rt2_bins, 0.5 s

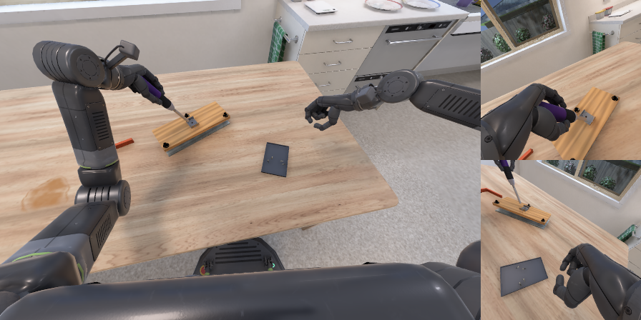R 482 -270 155, -13 28 -95, 87 49 2, 2, tips 17 35 106, 18 59 107, 6 43 74, -10 40 66, -22 39 60. L 565 225 226, 14 -31 -94, -99 -12 -11, 23, tips 15 -28 124, 23 -66 125, 6 -66 124, -10 -42 56, -22 -42 51. Base. Head -3 53. Camera 109 -5 555, 53 -3 -85, -6 -100 0

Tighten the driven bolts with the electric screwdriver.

0 128 128 128 128 128 128 252 128 128 128 128 128 128 128 128 128 128 128 128 128 128 128 128 128 128 128 128 128 233 128 128 128 128 128 128 128 128 128 128 128 128 128 128 128 128 128 128 128 128
